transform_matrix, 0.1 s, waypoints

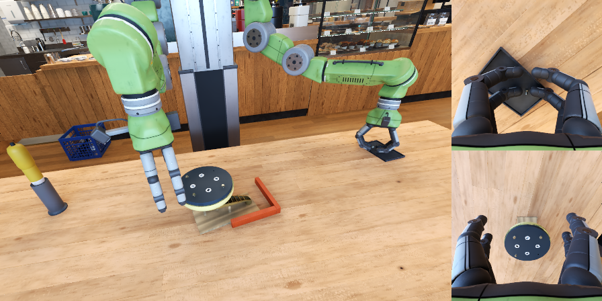R 613 -149 165, 0 0 -100, -97 -26 0, 126, tips 18 -74 146, 18 74 147, -18 74 147, -18 -74 147. L 417 519 6, 13 -12 -98, -66 -75 1, 12, tips 18 14 131, 18 -14 130, -18 -14 130, -18 14 131. Base. Camera 971 -53 437, -84 8 -53, 14 99 -7
right matrix: 0.262 -0.965 -0.003 0.613 -0.965 -0.262 -0.001 -0.149 0.000 0.003 -1.000 0.165; gripper: 0.126; thumb: 0.018 -0.074 0.146; index: 0.018 0.074 0.147; middle: -0.018 0.074 0.147; ring: -0.018 -0.074 0.147
left matrix: 0.741 -0.659 0.132 0.417 -0.647 -0.753 -0.124 0.519 0.181 0.007 -0.984 0.006; gripper: 0.012; thumb: 0.018 0.014 0.131; index: 0.018 -0.014 0.130; middle: -0.018 -0.014 0.130; ring: -0.018 0.014 0.131
base: 0.000 0.000 0.000

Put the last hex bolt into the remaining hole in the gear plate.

right matrix: 0.245 -0.969 -0.003 0.613 -0.969 -0.245 -0.001 -0.149 0.000 0.003 -1.000 0.165; thumb: 0.018 -0.074 0.147
left matrix: 0.741 -0.659 0.132 0.417 -0.647 -0.753 -0.124 0.519 0.180 0.007 -0.984 0.005; gripper: 0.005; thumb: 0.018 0.010 0.129; index: 0.018 -0.010 0.129; middle: -0.018 -0.010 0.129; ring: -0.018 0.010 0.129
